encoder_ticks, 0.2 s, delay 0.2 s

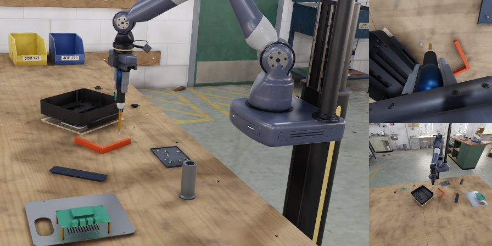R joints 26 45 78 1 57 -41, 518 -218 172, 2 0 -100, -25 97 0, 34. Torso joints 528. Base. Camera 1024 1420 664, -39 -86 -33, -92 39 8
2340,2559,2930,2056,2693,1586,34,528,0,0,2048

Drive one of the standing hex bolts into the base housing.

2340,2561,2931,2056,2690,1587,0,528,0,0,2048
